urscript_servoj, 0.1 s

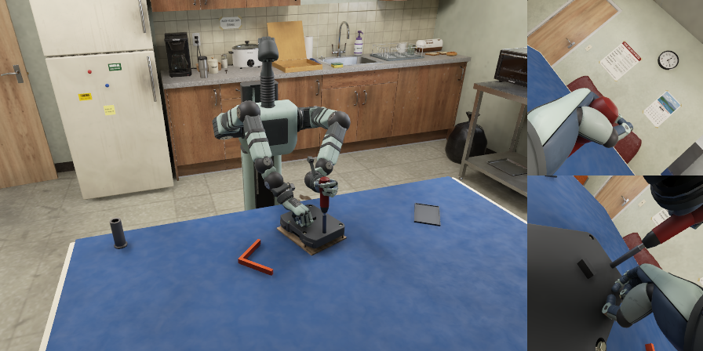R joints 124 -12 1 84 -20 11 -13, 643 -36 820, 21 12 -97, 84 49 24, 1, tips 14 29 90, 16 49 92, 5 37 62, -8 34 55. L joints 107 4 39 73 -16 65 44, 725 -9 1022, 68 -68 28, -69 -72 -8, 0, tips 19 -22 102, 17 -28 99, 5 -39 70, -9 -35 66. Torso joints 605. Base. Camera 1744 -461 1615, -87 22 -44, 26 97 -3
servoj([2.1664, -0.2019, 0.0113, 1.4669, -0.3437, 0.1866, -0.2185]) # right
rq_move(252) # right
set_thumb([0.014, 0.029, 0.090]) # right
set_index([0.016, 0.049, 0.092]) # right
set_middle([0.005, 0.037, 0.062]) # right
set_ring([-0.008, 0.034, 0.055]) # right
servoj([1.8740, 0.0674, 0.6831, 1.2682, -0.2764, 1.1282, 0.7718]) # left
rq_move(255) # left
set_thumb([0.019, -0.022, 0.102]) # left
set_index([0.017, -0.028, 0.099]) # left
set_middle([0.005, -0.039, 0.070]) # left
set_ring([-0.009, -0.035, 0.066]) # left
set_torso([0.605])
set_base([0.000, 0.000, 0.0000])

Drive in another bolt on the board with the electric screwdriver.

servoj([2.1588, -0.1996, 0.0097, 1.4647, -0.3455, 0.1915, -0.2221]) # right
rq_move(246) # right
set_thumb([0.014, 0.027, 0.091]) # right
set_index([0.015, 0.049, 0.092]) # right
set_middle([0.005, 0.037, 0.061]) # right
servoj([1.8684, 0.0632, 0.6692, 1.2641, -0.2853, 1.1241, 0.7745]) # left
rq_move(253) # left
set_thumb([0.017, -0.043, 0.096]) # left
set_index([0.022, -0.008, 0.081]) # left
set_middle([0.005, -0.036, 0.061]) # left
set_ring([-0.009, -0.033, 0.055]) # left
